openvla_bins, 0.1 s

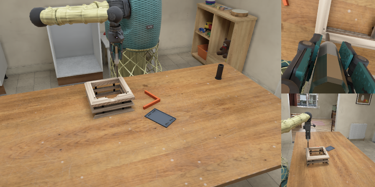R -140 -220 1372, -1 85 53, -97 12 -21, 31. Base. Camera 816, 1 -84 -54

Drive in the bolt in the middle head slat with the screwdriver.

128 129 129 128 128 128 49 128 128 128
